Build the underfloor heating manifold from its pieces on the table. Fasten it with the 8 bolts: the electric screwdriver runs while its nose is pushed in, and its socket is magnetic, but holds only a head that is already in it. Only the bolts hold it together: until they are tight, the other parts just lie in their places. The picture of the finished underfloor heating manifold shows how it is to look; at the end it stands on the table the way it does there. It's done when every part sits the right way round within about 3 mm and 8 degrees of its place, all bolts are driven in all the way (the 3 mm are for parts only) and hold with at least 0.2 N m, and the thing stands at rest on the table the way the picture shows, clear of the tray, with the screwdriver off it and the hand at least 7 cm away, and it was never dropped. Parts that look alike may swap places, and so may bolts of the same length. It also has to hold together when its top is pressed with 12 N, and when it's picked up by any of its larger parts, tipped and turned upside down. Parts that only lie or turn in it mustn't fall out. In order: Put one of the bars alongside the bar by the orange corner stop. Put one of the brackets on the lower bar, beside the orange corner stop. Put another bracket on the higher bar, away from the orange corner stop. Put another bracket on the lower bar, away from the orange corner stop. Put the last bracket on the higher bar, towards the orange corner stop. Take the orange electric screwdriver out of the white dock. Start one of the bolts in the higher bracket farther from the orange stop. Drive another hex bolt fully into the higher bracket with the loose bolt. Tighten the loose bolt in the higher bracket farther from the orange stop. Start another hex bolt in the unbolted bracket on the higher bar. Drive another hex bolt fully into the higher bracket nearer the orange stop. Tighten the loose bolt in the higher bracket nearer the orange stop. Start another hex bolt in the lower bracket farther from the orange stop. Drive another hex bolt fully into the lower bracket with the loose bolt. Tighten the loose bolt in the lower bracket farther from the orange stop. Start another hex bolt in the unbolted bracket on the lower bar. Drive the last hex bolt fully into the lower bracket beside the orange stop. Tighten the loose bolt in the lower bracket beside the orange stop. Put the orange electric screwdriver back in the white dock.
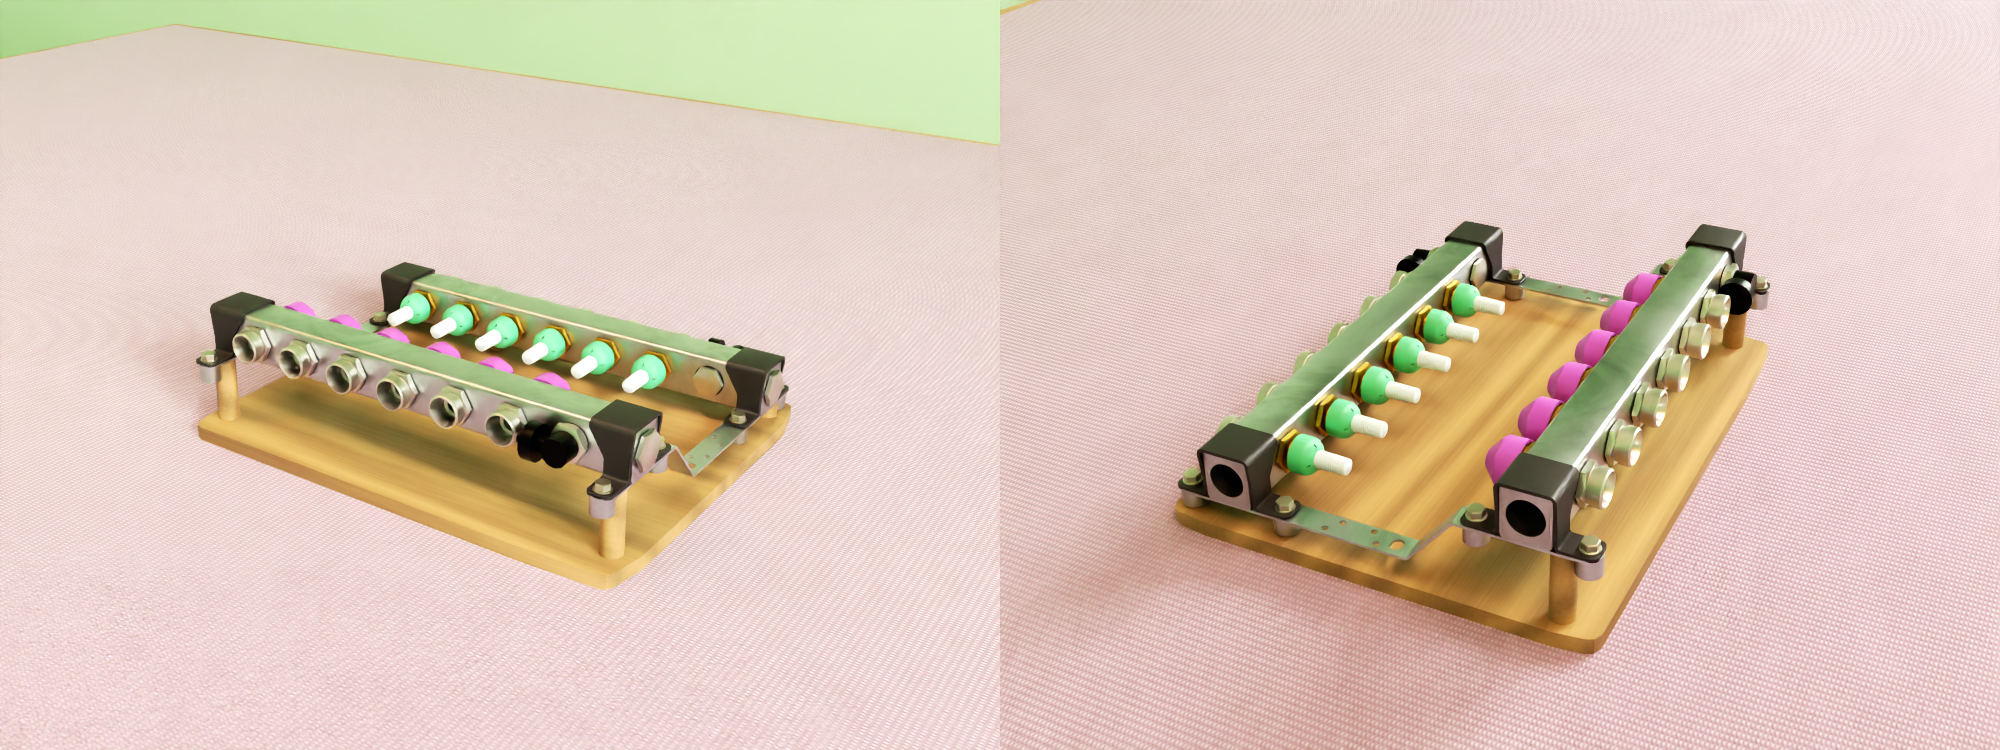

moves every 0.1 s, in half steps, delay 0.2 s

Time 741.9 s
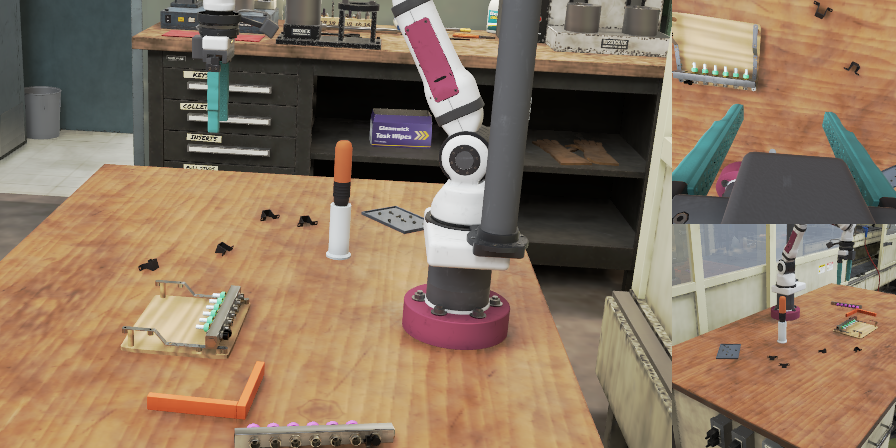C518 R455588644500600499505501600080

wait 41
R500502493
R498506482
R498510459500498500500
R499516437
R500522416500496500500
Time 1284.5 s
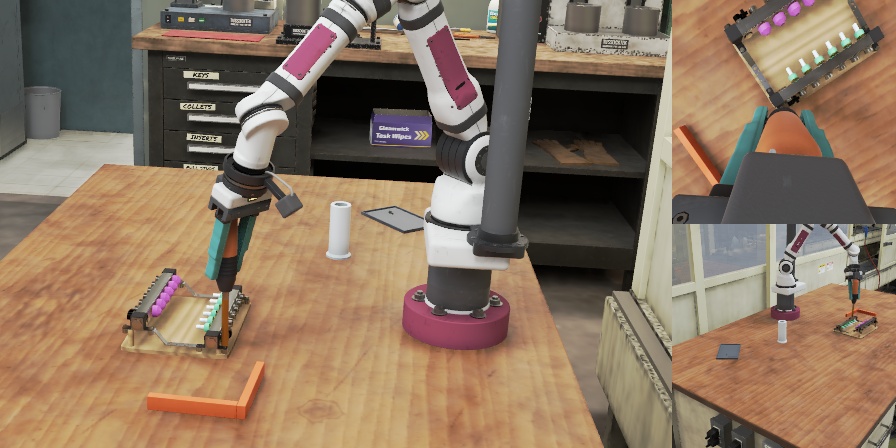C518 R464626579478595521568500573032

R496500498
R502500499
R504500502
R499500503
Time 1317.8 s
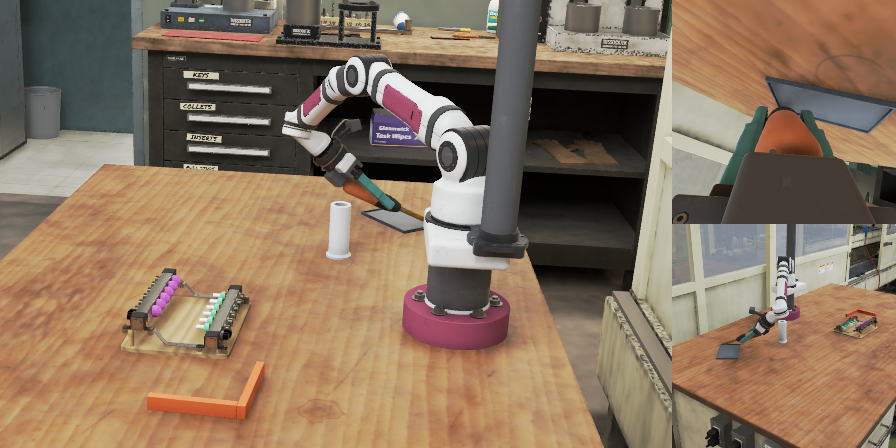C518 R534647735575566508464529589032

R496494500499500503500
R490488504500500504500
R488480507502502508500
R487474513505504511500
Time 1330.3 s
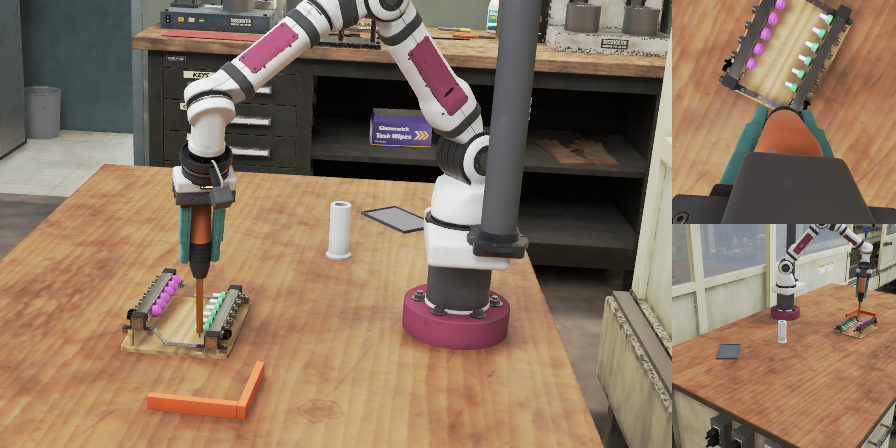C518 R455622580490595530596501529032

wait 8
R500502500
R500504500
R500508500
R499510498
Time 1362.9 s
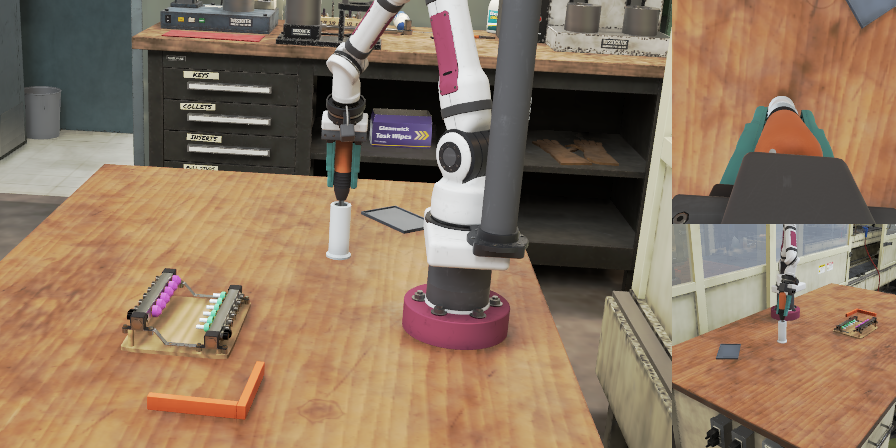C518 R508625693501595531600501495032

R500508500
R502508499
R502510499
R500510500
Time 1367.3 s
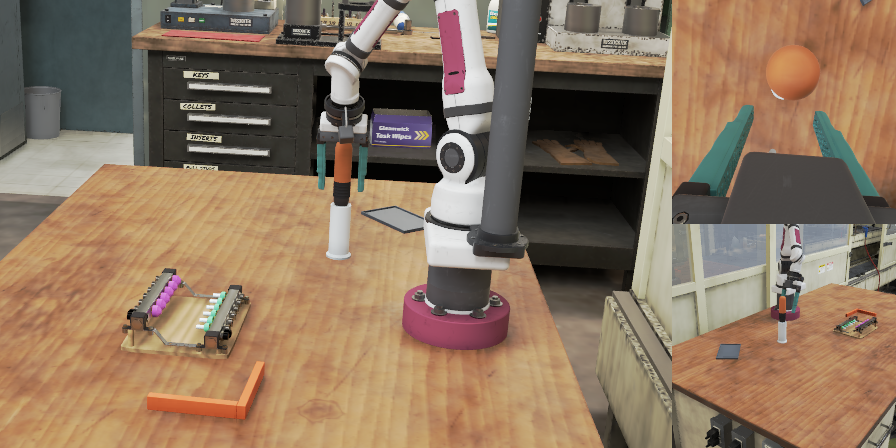C518 R507622681501595531600501495060

R499500498500500500500
R500500500
hold
hold
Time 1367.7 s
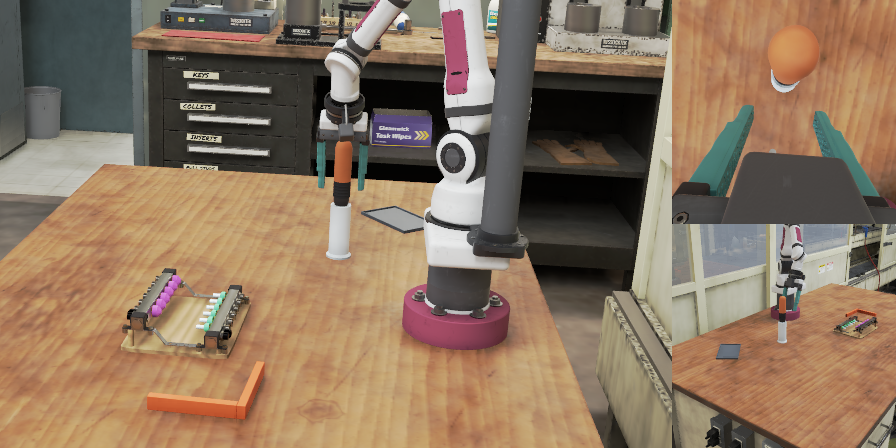C518 R507621680501595531600501495060

hold
hold
hold
hold
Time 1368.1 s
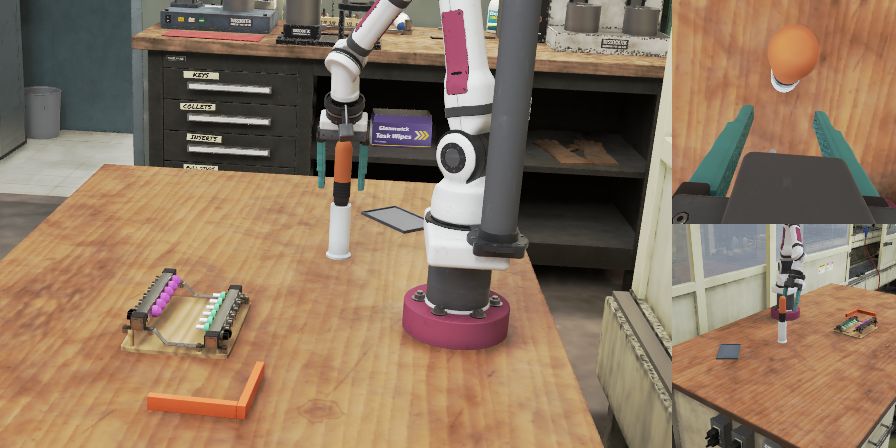C518 R507621680501595531600501495060

hold
hold
hold
hold
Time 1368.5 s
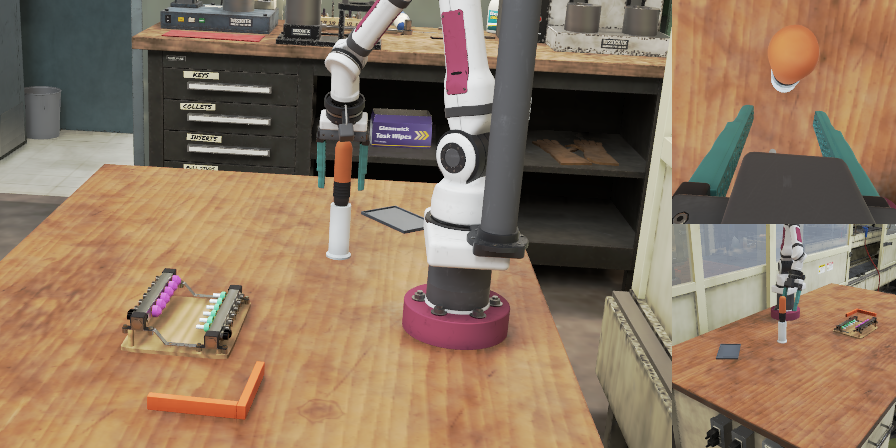C518 R507621680501595531600501495060

done
